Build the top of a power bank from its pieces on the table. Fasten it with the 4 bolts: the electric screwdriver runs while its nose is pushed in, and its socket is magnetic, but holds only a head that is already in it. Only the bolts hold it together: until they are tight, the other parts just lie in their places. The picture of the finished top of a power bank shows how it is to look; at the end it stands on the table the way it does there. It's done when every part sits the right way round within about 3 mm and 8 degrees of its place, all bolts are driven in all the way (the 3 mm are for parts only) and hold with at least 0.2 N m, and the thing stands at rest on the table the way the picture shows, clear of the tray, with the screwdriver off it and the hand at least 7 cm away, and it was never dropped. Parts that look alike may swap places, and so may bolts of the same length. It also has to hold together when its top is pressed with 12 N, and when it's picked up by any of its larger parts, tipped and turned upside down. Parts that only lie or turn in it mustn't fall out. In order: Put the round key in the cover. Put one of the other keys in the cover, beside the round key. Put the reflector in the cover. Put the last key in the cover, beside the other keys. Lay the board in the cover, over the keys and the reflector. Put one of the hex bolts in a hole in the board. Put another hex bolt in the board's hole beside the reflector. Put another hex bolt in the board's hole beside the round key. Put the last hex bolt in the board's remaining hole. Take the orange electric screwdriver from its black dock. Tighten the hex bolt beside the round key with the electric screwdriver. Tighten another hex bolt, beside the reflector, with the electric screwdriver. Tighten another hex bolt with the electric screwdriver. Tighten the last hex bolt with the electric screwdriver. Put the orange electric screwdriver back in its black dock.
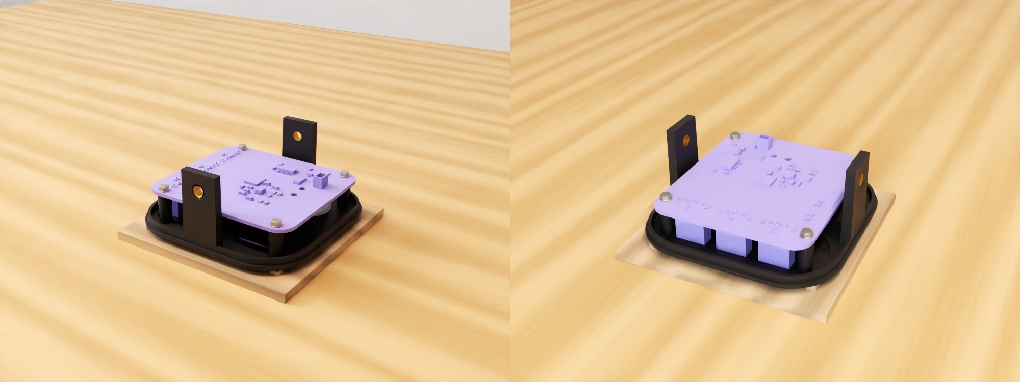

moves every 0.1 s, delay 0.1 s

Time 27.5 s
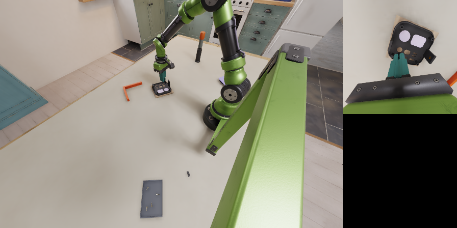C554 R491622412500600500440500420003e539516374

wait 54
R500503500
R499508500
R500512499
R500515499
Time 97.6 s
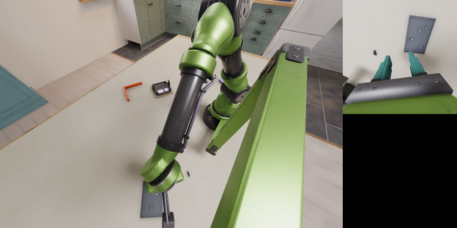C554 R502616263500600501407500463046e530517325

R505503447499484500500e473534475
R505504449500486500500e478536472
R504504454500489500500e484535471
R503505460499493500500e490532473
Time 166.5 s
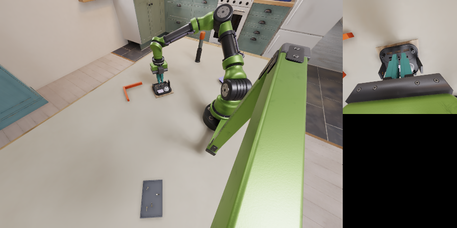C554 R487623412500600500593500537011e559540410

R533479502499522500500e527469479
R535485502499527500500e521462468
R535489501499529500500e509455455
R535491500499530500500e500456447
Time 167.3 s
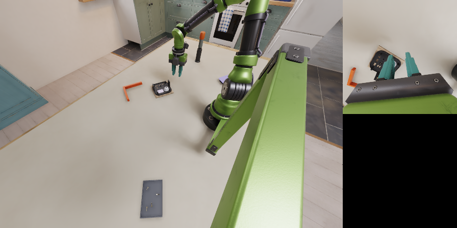C554 R516611413498600500591502459031e570511379

R535496500499530500500e493488465
R535497500500530500500
R535498499500531500500e497494474
R534499500500531500500
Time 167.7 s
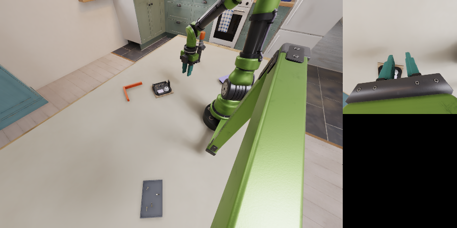C554 R531609413497600500563502422031e568505364

R533499500500530501500
R536501502500530500500
R536501502500530500500
R536501502500531500500
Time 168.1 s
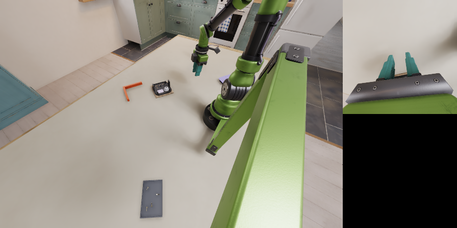C554 R546609414497600501522502403031e569503356

R536500501500531500500
R536501500500530500500
R535501500501530500500
R535501500501530500500
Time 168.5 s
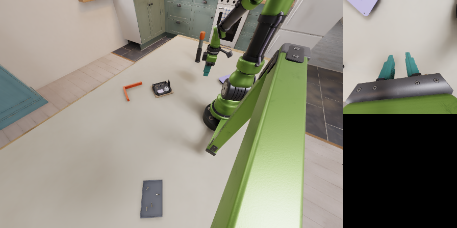C554 R563610414497600504471503404031e570503352

R534502501500530500500
R535502502500530500500
R535503502501531499500
R535504502501531499500
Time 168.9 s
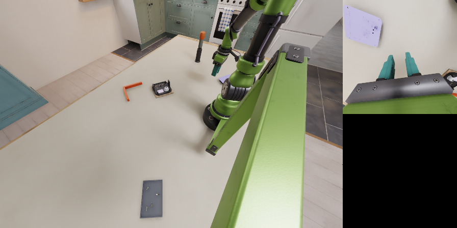C554 R576611415498600505436503423031e571503353

R535505501500528500500
R534506501500523500500e500502512
R531507501501517499500
R527508501501512499500
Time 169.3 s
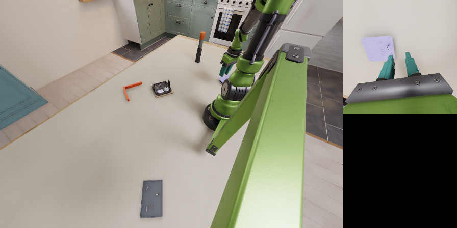C554 R590613416500600506412503452031e573503356

R521508500500507499500
R512507500
R506505500
R502503500500500500500
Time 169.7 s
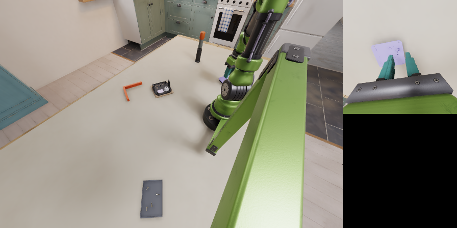C554 R598616416502600506408504460031e573504361

hold
hold
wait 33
R500500500500500500492
R501504500e497501506
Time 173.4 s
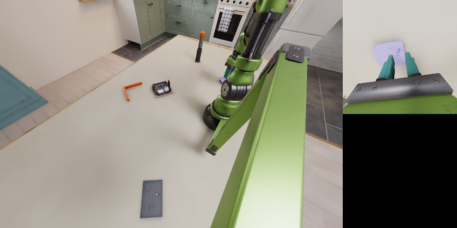C554 R598617416502600506408504460031e573505362

R502510500
R501518500
R502522499
R501520500e498506520
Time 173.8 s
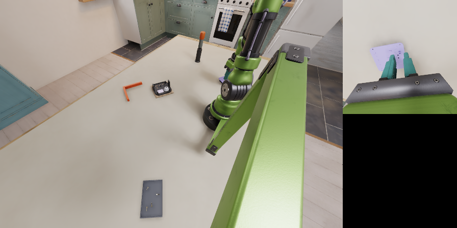C554 R598622416502600506408504460023e572506367

R501515500
R501510500
R500507500
R500504501
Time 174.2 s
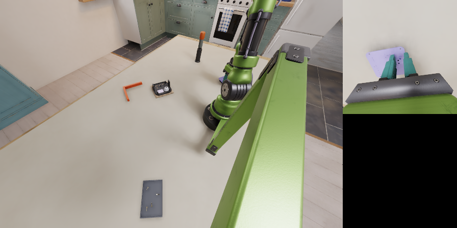C554 R599628416502600506408504460023e572508373

R500502500
hold
R500500500
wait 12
R500500500500499500478
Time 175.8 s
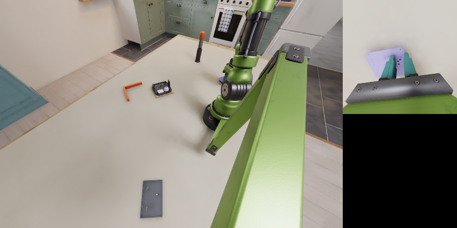C554 R599629416502600506408504460023e572508374

hold
R500500500500500500500
hold
hold
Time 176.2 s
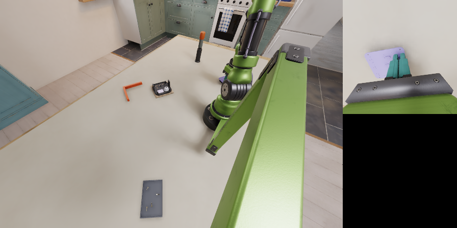C554 R599629416502600506409504460006e572508374

hold
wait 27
R500495500
R499489500
R491482499500499500500
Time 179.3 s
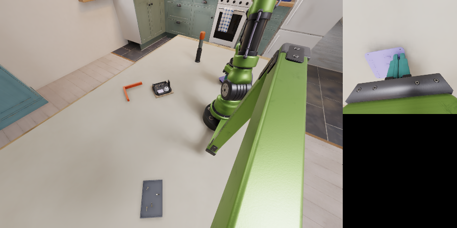C554 R599627416502600506409504460005e572508374

R481477496500496500500
R470478494500491500500
R462481494499485500500
R457484493499480500500
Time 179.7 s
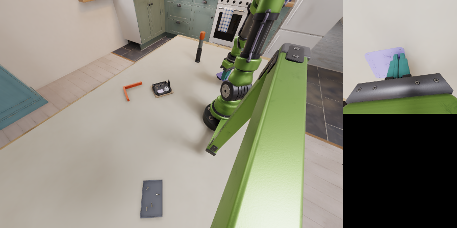C554 R589619414501600506413504451005e571505362

R455487492499478501500
R454489492499478501500
R454490492499477500500
R453492492499477500500
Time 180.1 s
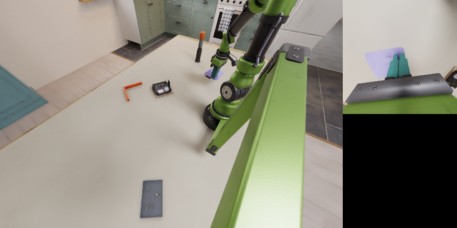C554 R570613411500600505433503426005e571503351

R453494492499478500500
R453494492499478500500
R452494491499477500500
R452496492499477500500
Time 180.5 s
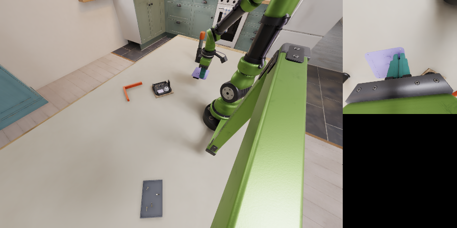C554 R550610407499600503461503408005e570503349

R453497492499478500500
R453499492499478500500
R452500492499477500500
R452502492499477500500
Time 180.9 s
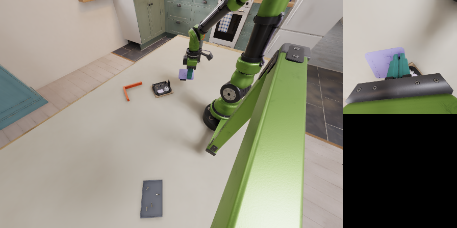C554 R530609403500600501494501400005e566503352

R452503492499478500500
R454504492500479500500
R456505492500480500500
R461509494500484500500
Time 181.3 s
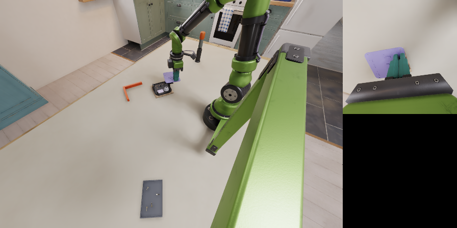C554 R510611399500600500527500404005e557505358

R468512495500490500500
R478515497500495501500
R488516498
R496513499
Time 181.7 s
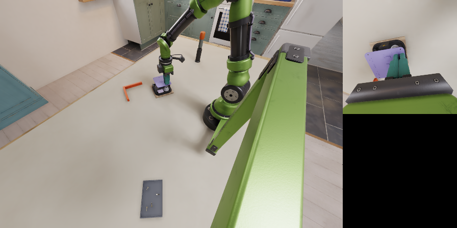C554 R497617397500600500540500408005e546509364

R499508500500500500500
R500505500
R500503500
hold
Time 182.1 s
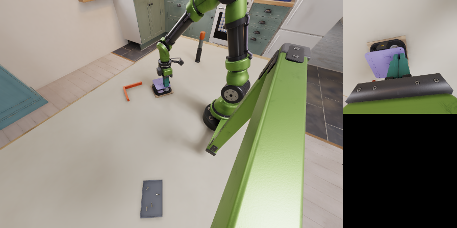C554 R497620397500600500540500408005e545510365

hold
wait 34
R500501500
R500503501
R500505501
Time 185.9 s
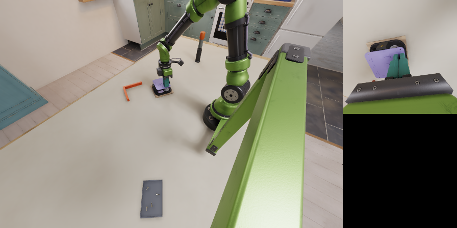C554 R497620397500600500540500408005e545510365

R500506500
R500506499
R500505499
R499505500
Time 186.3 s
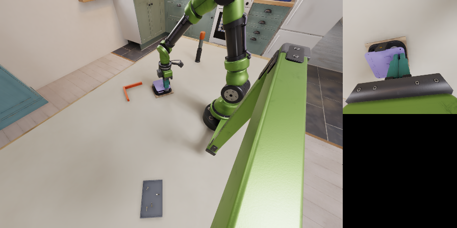C554 R497623397500600500540500408005e543511366

R499506500
R500505499
R500504499
R499502501
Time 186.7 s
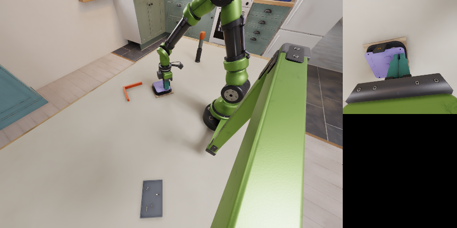C554 R497625397500600500540500408005e542512367

R499501502
hold
hold
R500500500
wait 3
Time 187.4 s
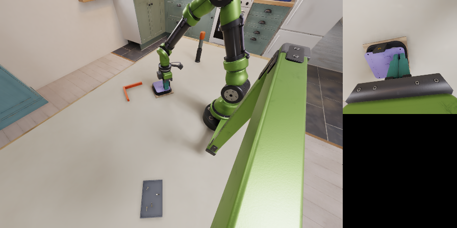C554 R497625397500600500540500408005e542512367

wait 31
R500500500500500499500
hold
R500501499
hold
R500501500
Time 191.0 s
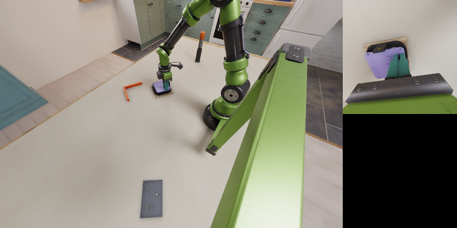C554 R497625397501600500540500408005e542512367

R500501501
hold
R499500500
hold
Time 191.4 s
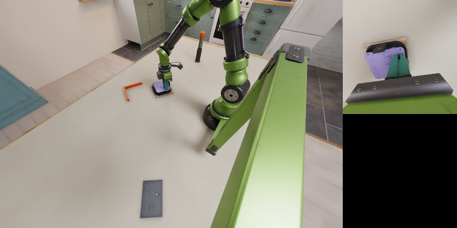C554 R497625397501600500540500408005e541512367

R500501500
hold
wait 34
R500501500499500499500
R500501500499499498500
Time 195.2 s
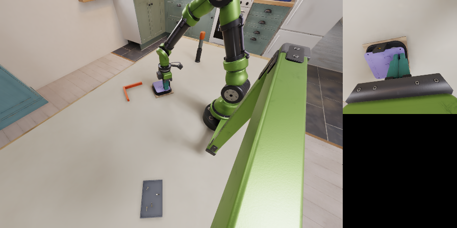C554 R496625397501600500540500408005e541512367

hold
R501501500
R501501501
hold
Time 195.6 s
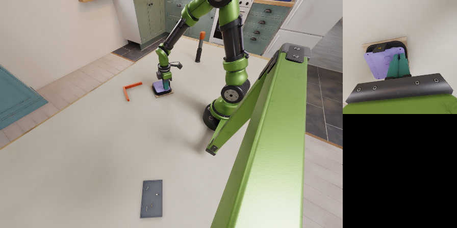C554 R496625397502600500540499409005e541512368

R500501500
R499501499
hold
R500501500
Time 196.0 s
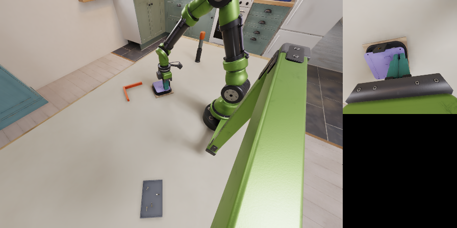C554 R497625397502600500540499409005e541512368

hold
hold
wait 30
R500501500499500499500
hold
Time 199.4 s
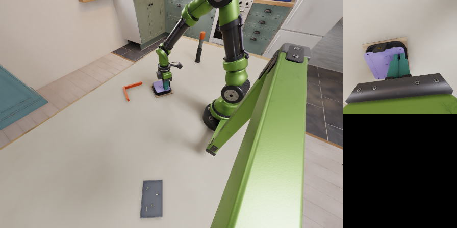C554 R496625397502600499540498409005e541512368

R501501500499500499500
hold
R501501501
R500501501
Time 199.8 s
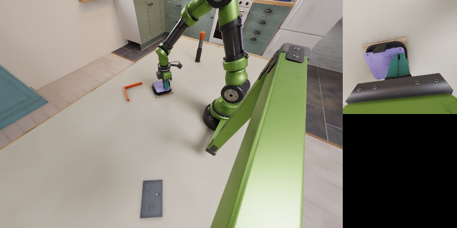C554 R497625397503600498541497409005e541513368

R499501499
hold
hold
R500502501
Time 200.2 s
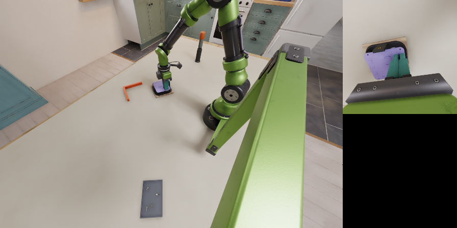C554 R496625397503600499540497409005e540513368

hold
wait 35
R500502500500501499500
R500501500500501498500
R501502500
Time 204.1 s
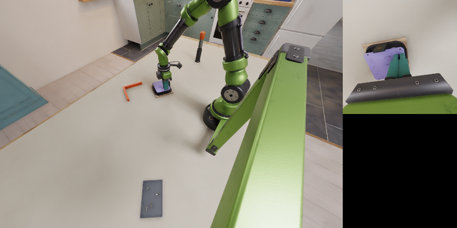C554 R496625397504600498540497409005e540513368

R502502500
R501501500
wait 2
R500501499
hold
R500502500
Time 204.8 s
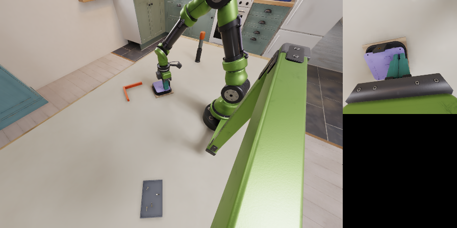C554 R497625397505600498540497408005e540513368

R500502500
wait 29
R500501500
R500501500499500500514
R500501500499500500509
hold
hold
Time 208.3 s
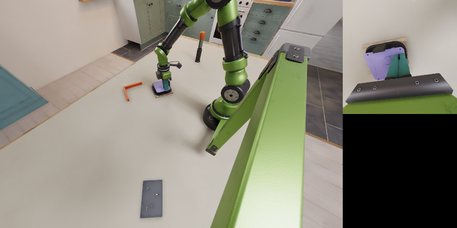C554 R496625397505600498540496408005e540513368

hold
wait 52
R499501500500500500486
hold
hold
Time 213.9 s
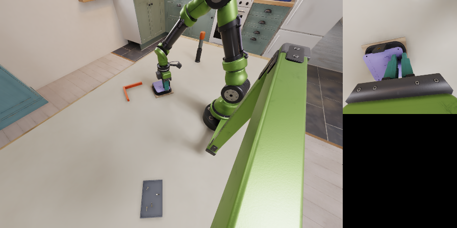C554 R497625397505600498540496408014e540513368

hold
hold
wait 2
R500501500
hold
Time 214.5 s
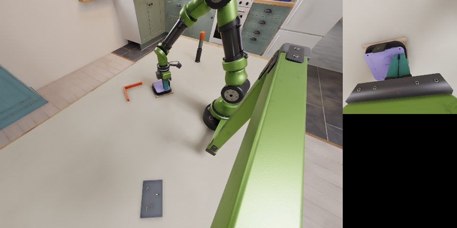C554 R496625397505600498540496408006e540513368

R500501500500500500500
hold
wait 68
R501500500501500500500
R500499500503500500500
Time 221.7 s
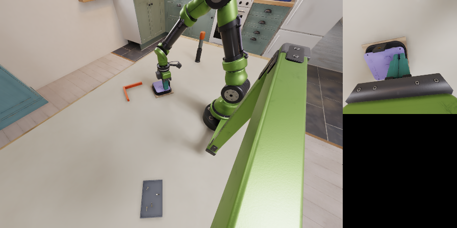C554 R496625397505600498540496408005e540513368

R500498500503500499500
R499498500503501499500
hold
hold
